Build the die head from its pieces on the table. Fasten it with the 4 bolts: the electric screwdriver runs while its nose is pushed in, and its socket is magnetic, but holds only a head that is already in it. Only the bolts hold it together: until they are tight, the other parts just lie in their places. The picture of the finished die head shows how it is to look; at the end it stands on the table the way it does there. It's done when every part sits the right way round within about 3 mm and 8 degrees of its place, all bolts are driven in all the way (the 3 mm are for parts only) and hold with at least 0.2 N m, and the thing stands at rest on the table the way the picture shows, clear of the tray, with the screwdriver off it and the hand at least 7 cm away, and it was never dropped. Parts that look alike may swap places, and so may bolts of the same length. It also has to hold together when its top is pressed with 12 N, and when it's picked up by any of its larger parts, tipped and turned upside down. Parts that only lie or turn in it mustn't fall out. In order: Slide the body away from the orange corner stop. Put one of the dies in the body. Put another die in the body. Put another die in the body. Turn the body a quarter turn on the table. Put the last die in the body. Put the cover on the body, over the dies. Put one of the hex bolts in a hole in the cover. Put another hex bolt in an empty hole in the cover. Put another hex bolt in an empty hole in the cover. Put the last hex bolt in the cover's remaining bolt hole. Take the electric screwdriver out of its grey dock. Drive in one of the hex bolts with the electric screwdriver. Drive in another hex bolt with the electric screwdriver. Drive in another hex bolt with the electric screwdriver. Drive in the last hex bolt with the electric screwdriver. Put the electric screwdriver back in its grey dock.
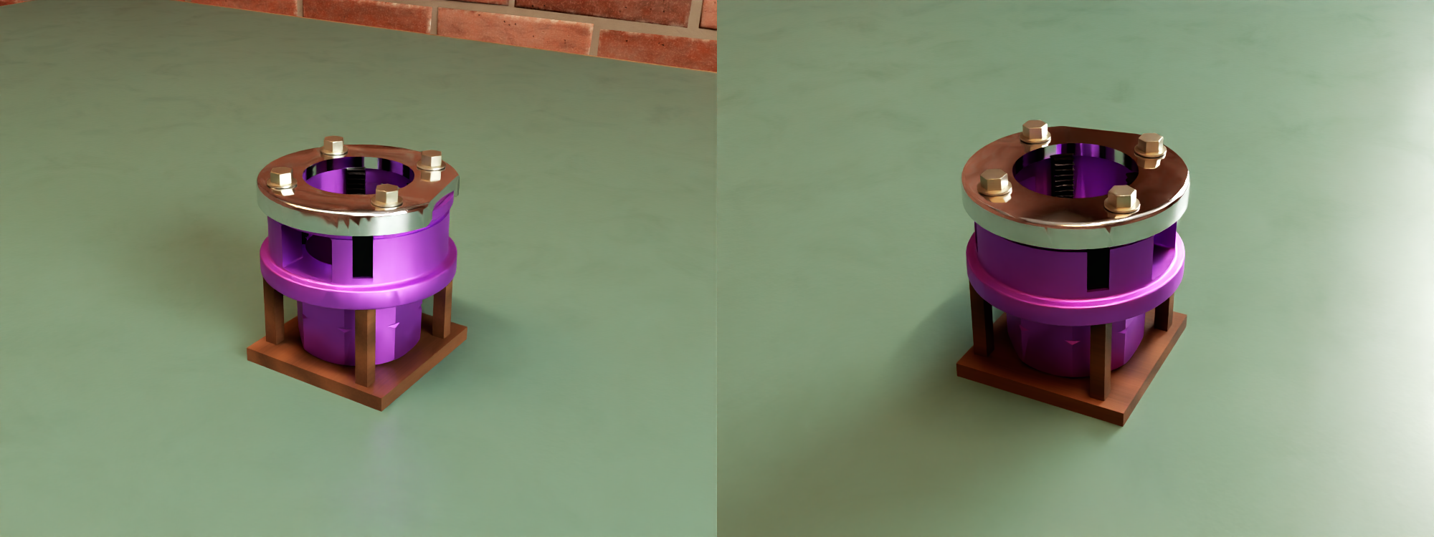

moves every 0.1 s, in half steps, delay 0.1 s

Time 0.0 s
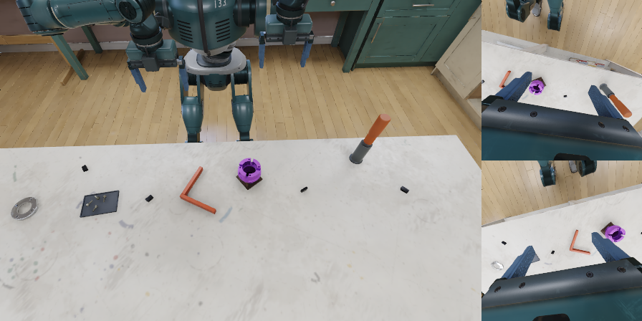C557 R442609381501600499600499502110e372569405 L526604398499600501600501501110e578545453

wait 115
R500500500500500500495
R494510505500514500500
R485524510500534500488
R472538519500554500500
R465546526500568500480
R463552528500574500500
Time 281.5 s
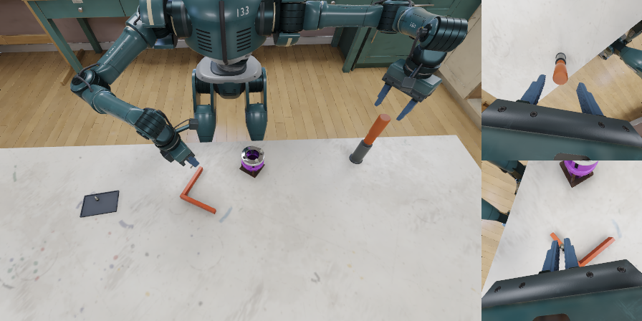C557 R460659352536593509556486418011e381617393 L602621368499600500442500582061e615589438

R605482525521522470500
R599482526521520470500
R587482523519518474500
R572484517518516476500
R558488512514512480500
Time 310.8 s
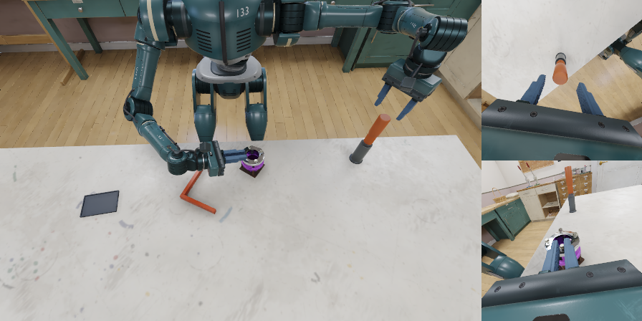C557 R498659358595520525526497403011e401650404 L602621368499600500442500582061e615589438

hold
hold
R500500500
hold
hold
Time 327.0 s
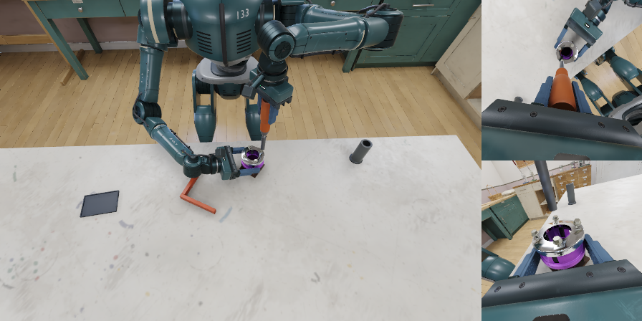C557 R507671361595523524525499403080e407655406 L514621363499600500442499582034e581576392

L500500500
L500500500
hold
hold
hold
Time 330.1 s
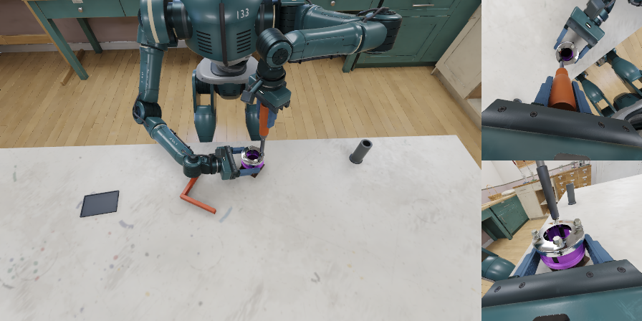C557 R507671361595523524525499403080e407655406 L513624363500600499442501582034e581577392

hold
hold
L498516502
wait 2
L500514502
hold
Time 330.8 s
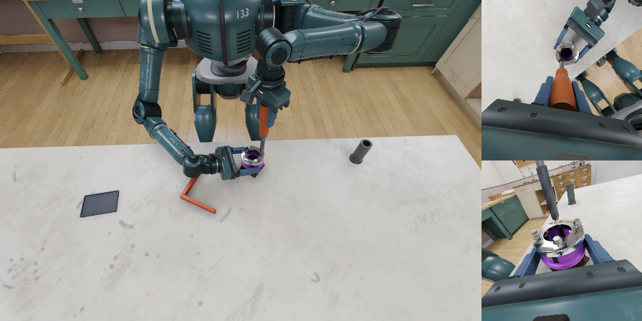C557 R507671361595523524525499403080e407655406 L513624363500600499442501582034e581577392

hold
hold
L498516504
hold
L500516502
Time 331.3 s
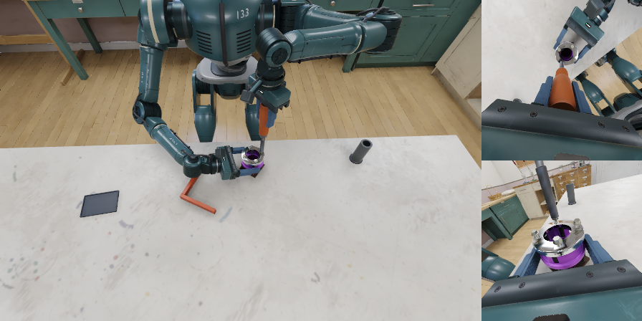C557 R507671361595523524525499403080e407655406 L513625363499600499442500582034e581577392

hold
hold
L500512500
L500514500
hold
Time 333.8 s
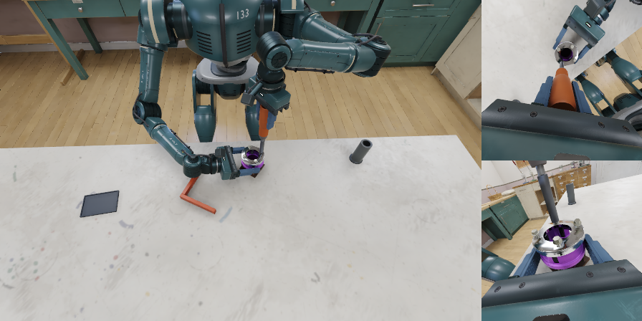C557 R507671361595523524524499403080e407655405 L513626363499600500442500582034e580592388

hold
L500514502
hold
hold
L500514500
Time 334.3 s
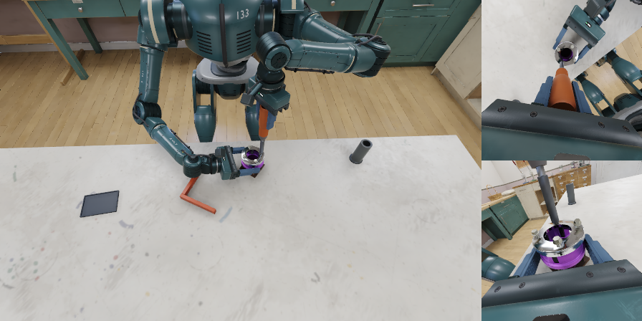C557 R507671361595523524524499403080e407655406 L513626363499600499442500582034e580592388

hold
L500514500
hold
L500516502
hold
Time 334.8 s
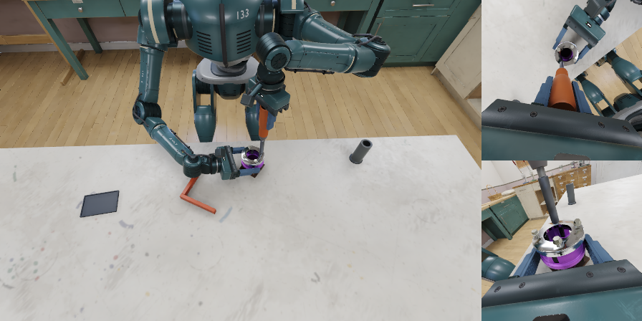C557 R507671361595523524524499403080e407655406 L513627363499600499442500582034e580592388

L500514500
hold
hold
hold
hold
L500514502
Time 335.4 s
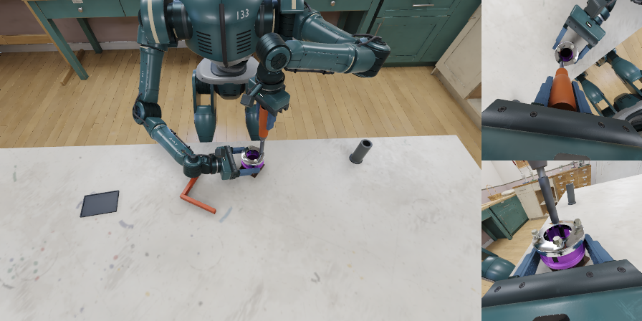C557 R507671361595523524524499403080e407655406 L513627363499600500442500582034e580592388

hold
hold
L500516500
hold
hold
hold
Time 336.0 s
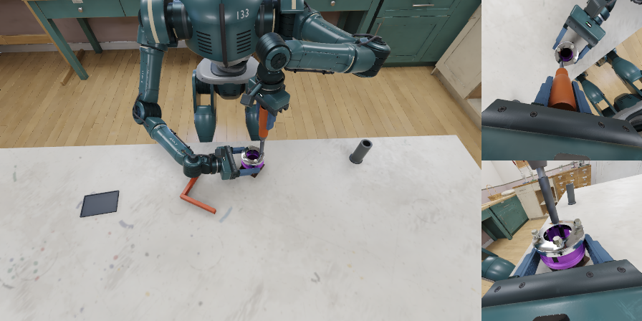C557 R507671361595523524524499403080e407655406 L513627363499600499442500582034e580592388

hold
hold
Le495538494
hold
hold
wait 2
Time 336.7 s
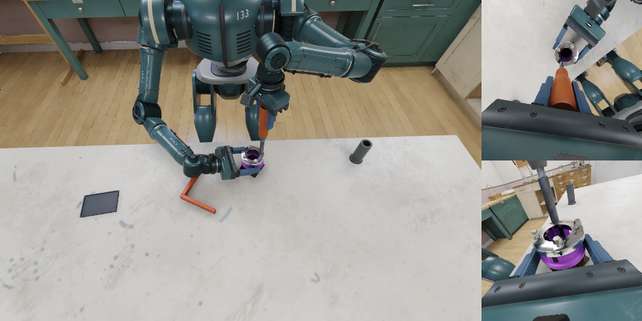C557 R507671361595523523524499403080e407655405 L513627363499600499442500582034e579596388

hold
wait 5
L500514500
L500500500e502492502
L500482500e502470504
Re502496498 L496466500e498456502
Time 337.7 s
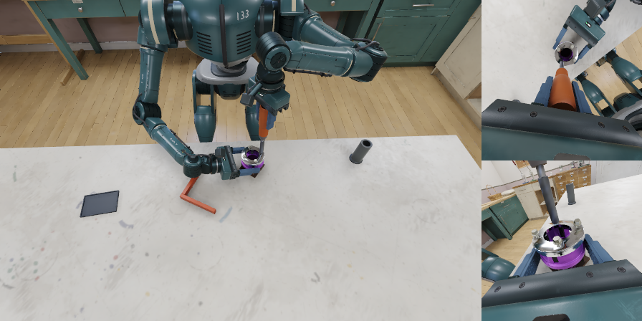C557 R507671361595523523524499403080e407656405 L513626363499600500442500582034e579595388

L490454497e492448499
L475466491e479450494
L460488484e467462489
L450496481e458466486
L450494483e456464486
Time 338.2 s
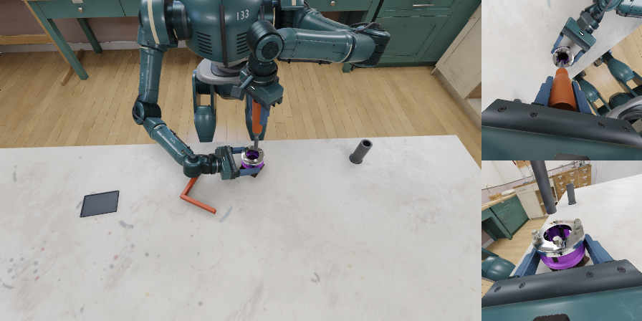C557 R507671361594523524525499403080e407655405 L506619361499600500442499582034e575583387

L461500488
L477508492
L490510497
L496506500
L498504502
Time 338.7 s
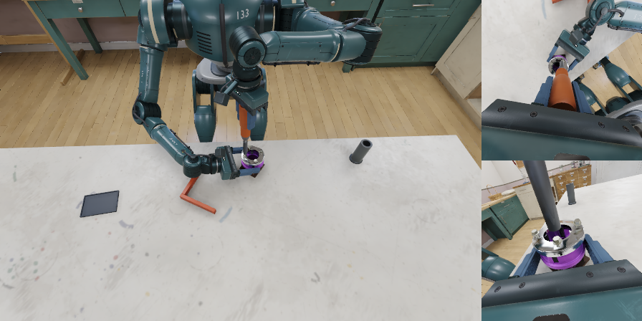C557 R507671361594523524525499403080e407655405 L499621358499600500442499582034e567579384

L498502500
L498502500
hold
hold
hold
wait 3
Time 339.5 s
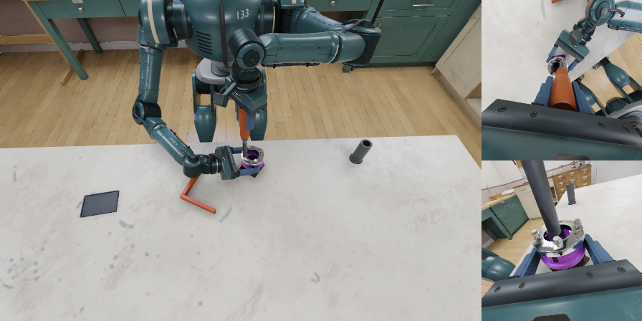C557 R507671361594523524525499403080e407655405 L498621358499600500442500582034e567580384

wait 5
L500502500
L500508502
L498512502
L500512500
L500512500
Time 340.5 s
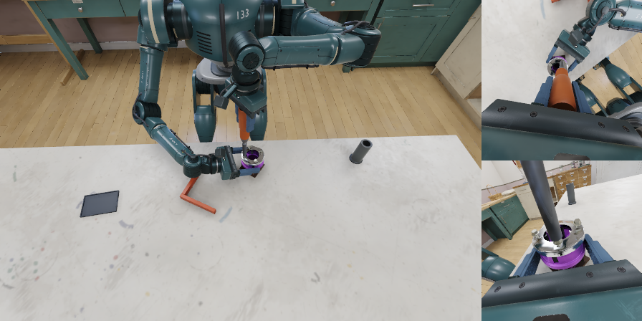C557 R507671361594523524525499403080e407655406 L498623358499600500442500582034e567581384

L500514500
hold
L500512502
L502512500
L502510500
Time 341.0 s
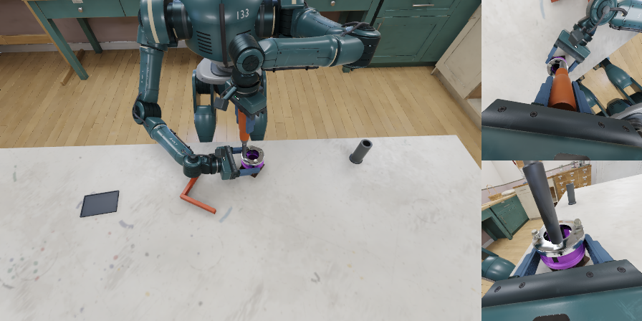C557 R507671361594523524525499403080e407655405 L498625358499600499442500582034e568581383

L500512500
L500512500
L500512500
L502514500
hold
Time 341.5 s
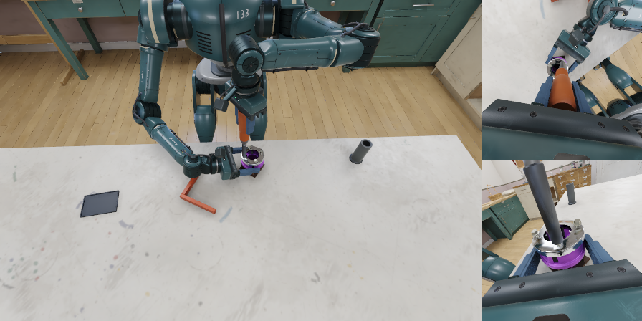C557 R507671361594523524525499403080e407655405 L498625358499600500442500582034e568582383

L502514500
hold
L502514498
L502516498
hold
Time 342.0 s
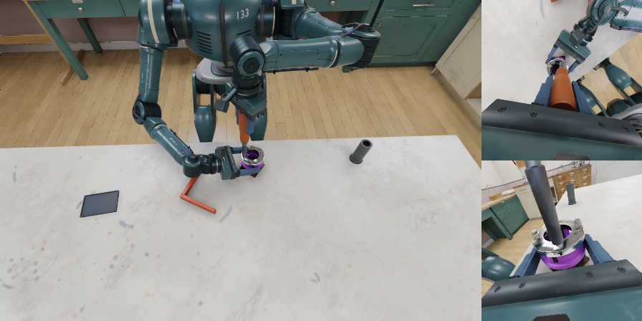C557 R507671361594523524525499403080e407655405 L498626358499600500442499582034e568582383

hold
hold
hold
hold
L502516500
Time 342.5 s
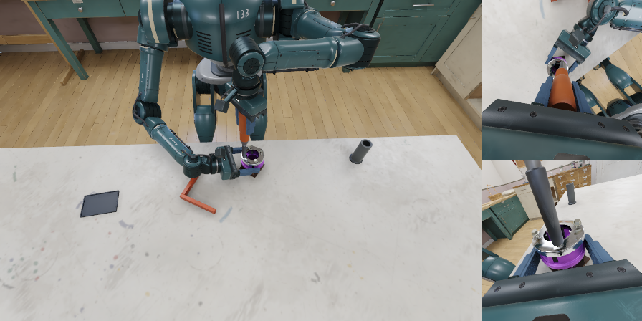C557 R507671361594523524525499403080e407655405 L498626358499600500442499582034e568582383

hold
hold
hold
hold
L502516500
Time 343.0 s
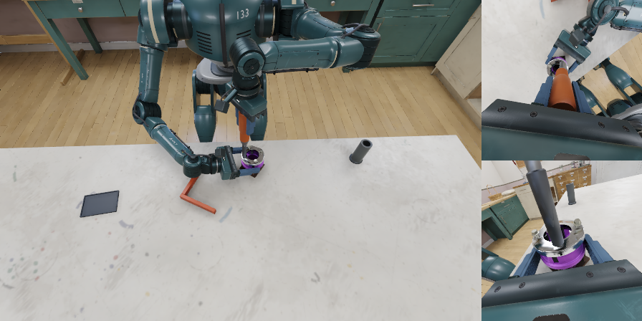C557 R507671361594523524525499403080e407655405 L498626358499600500442499582034e568582383

hold
hold
hold
hold
hold
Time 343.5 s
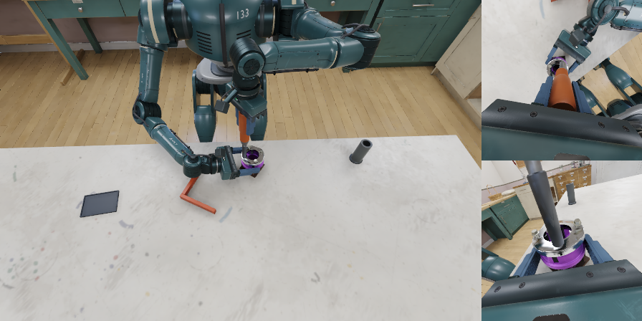C557 R507671361594523524525499403080e407655405 L498626358499600500442499582034e568582383

L502516500
hold
hold
hold
hold
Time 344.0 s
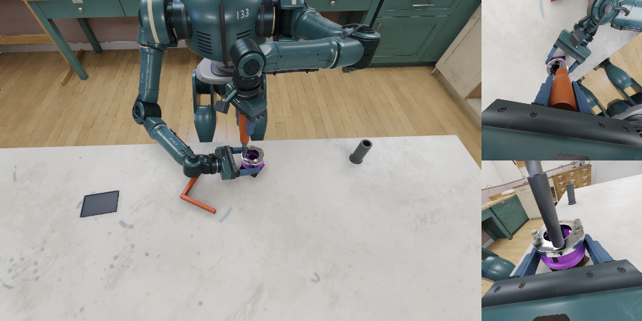C557 R507671361594523524525499403080e407655405 L498626358498600500442499582034e568583383

hold
L500516500
hold
hold
hold
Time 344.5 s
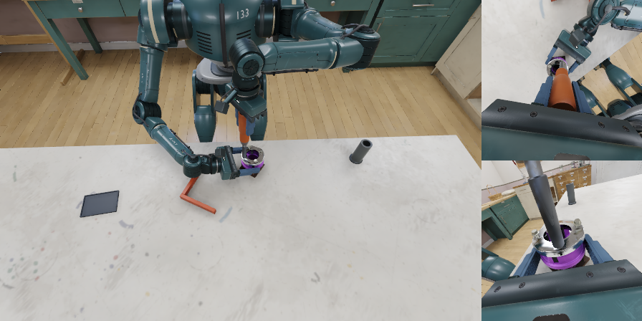C557 R507671361594523524525499403080e407655405 L498627358499600500442499582034e568583383

L502514500
hold
hold
Le493562489
hold
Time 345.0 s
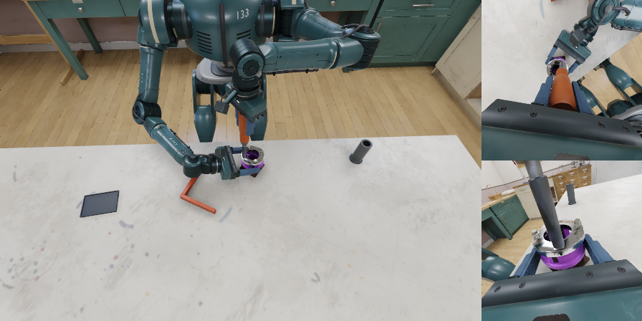C557 R507671361594523524525499403080e407655405 L498627358499600500442500582034e567587382

hold
hold
hold
hold
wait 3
L502512498
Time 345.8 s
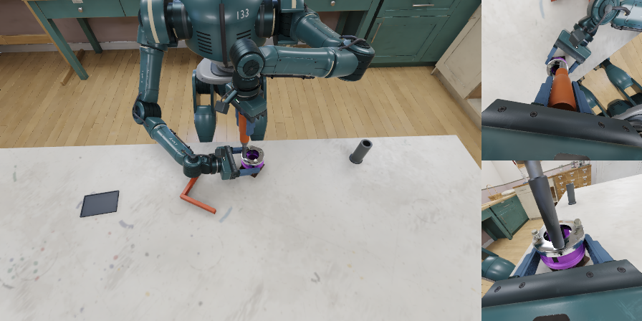C557 R507671361594523524525499403080e407655405 L498627358499600500442499582034e567590382

L502494498e500484502
L504472498e501460506
L510462495e505452510
L519458490e509452513
L531476485
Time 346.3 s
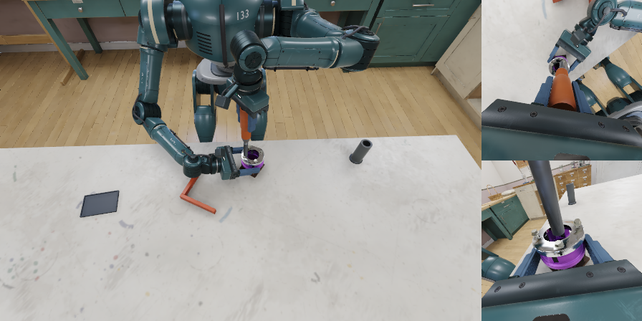C557 R507671361595523524525499403080e407655405 L500621357499600500442499582034e567583383

L540492480
L533504485
L517510492
L508510495
L504506498
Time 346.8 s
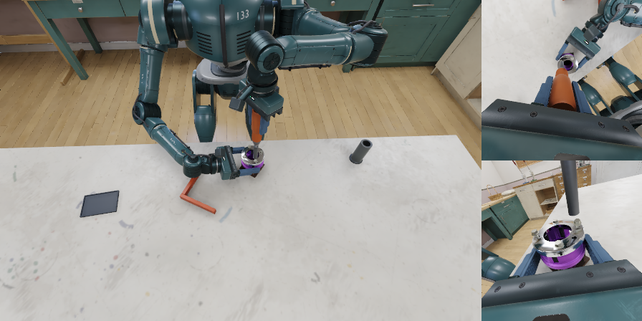C557 R507671361595523524525499403080e407655405 L507621354499600500442499582034e572581386

L502502498
L502500500
hold
L500498500
hold
hold
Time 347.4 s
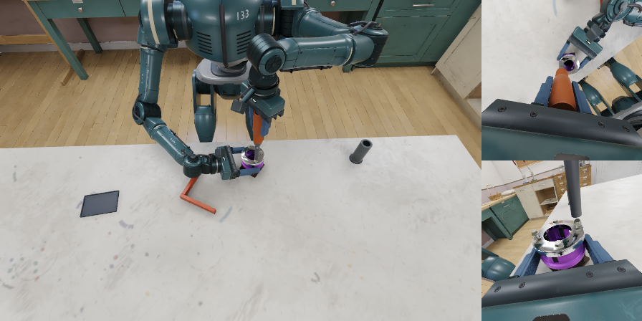C557 R507671361595523524525499403080e407655405 L508622353499600500442500582034e573582386

hold
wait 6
L500500500
L500504500
L498510502
L498512502
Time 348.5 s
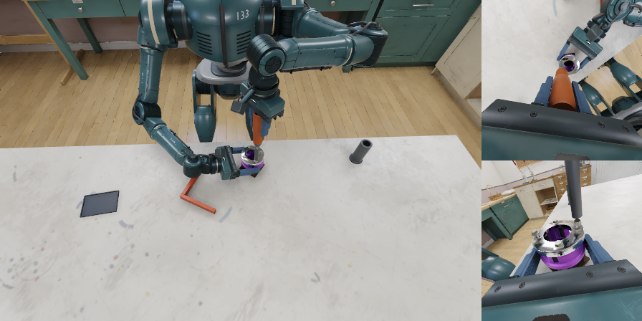C557 R507671361594523524525499403080e407655405 L508622353499600500442500582034e573582386

L500512500
L500514500
L500512500
L500512500
hold
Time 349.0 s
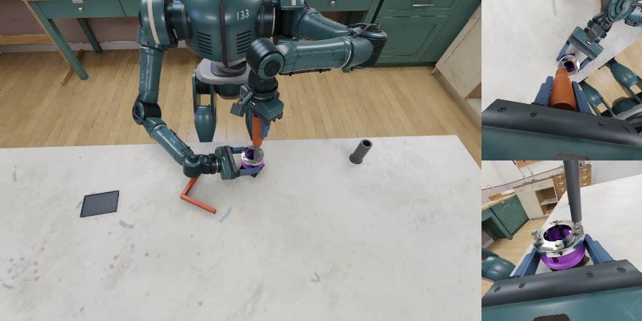C557 R507671361594523524525499403080e407655405 L508624353499600500442500582034e573583386

L500512500
L502514500
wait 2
L502516500
hold
L504514502
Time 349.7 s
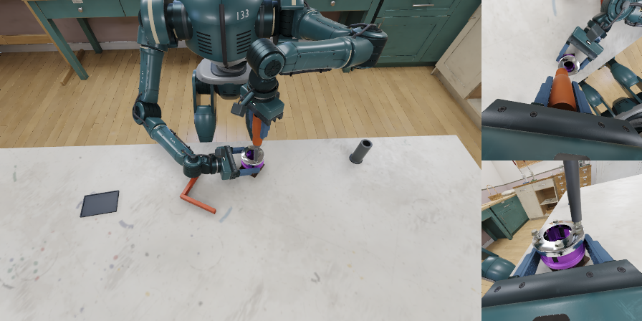C557 R507671361594523524525499403080e407655405 L508624353499600500442499582034e573584386

hold
L504516502
hold
hold
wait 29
Le491564487
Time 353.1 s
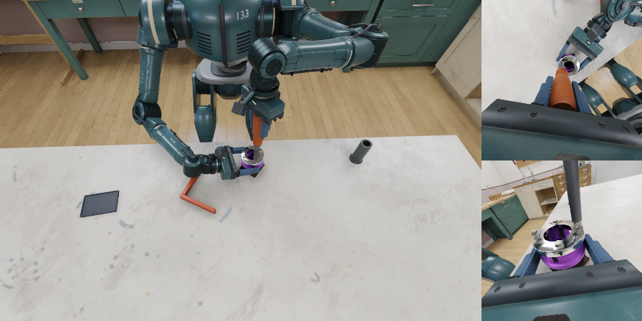C557 R507671361594523524525499403080e407655405 L508624354498600499442500582034e574584386

L504510500
L506492501e498500498
L504478502e502464504
L502488500e498470504
L496500496
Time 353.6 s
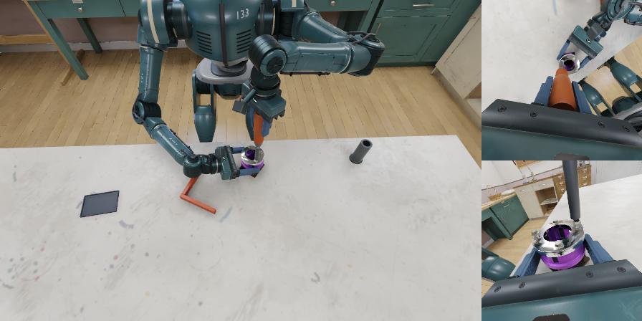C557 R507671361594523524525499403080e407655406 L509622354499600500442499582034e573587385

hold
hold
hold
hold
hold
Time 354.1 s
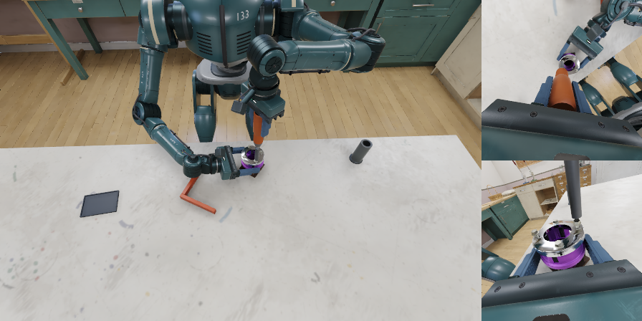C557 R507671361595522524525499403080e407656405 L508622353499600500442500582034e573586385

hold
hold
hold
hold
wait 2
L500502500
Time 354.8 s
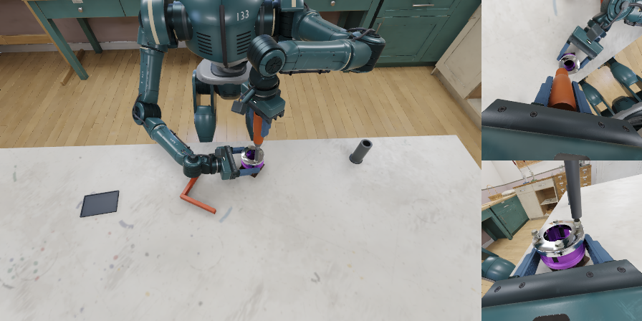C557 R507671361595522524525499403080e407656405 L508622353499600500442500582034e573586385

L498506500
L498510502
L498512502
L500514500
L500512500
